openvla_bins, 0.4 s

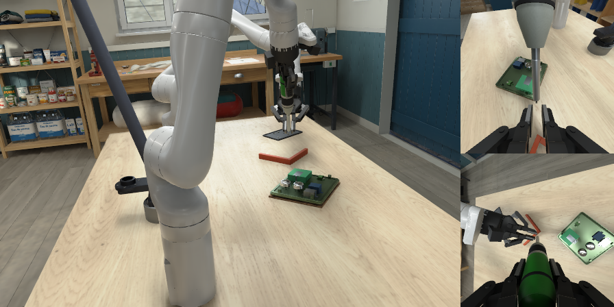R 163 -196 1090, 15 67 73, 21 70 -68, 37. L 194 -92 1247, -9 91 -41, -98 0 21, 14. Camera 1265, -7 -94 -34

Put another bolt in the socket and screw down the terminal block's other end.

158 133 110 92 128 135 85 139 149 105 112 127 131 24
